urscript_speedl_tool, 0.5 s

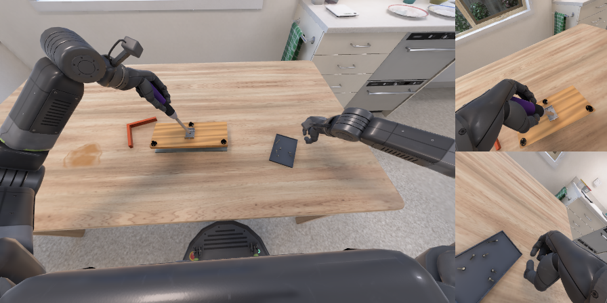R 318 499 380, 0 100 0, 5 0 100, 1, tips 18 35 107, 18 59 107, 6 43 74, -10 40 66, -22 39 59. L -201 335 389, 34 94 -8, 0 -8 -100, 22, tips 15 -28 124, 23 -63 124, 6 -66 124, -11 -43 57, -22 -42 51. Base. Head -3 53. Camera 555, 0 85 53, 100 0 0

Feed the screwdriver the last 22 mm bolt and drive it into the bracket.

speedl(in_tool([0.000, 0.000, 0.000, 0.00, 0.00, 0.00]), a=5) # right
rq_move(253) # right
set_thumb([0.000, 0.000, 0.000]) # right
set_index([0.000, 0.000, 0.000]) # right
set_middle([0.000, 0.000, 0.000]) # right
set_ring([0.000, 0.000, 0.000]) # right
set_little([0.000, 0.000, 0.000]) # right
speedl(in_tool([0.000, 0.000, 0.000, 0.00, 0.00, 0.00]), a=5) # left
rq_move(236) # left
set_thumb([0.000, 0.000, 0.000]) # left
set_index([0.000, 0.000, 0.000]) # left
set_middle([0.000, 0.000, 0.000]) # left
set_ring([0.000, 0.000, 0.000]) # left
set_little([0.000, 0.000, 0.000]) # left
set_base([0.000, 0.000, 0.000])
set_head([0.00, 0.00])
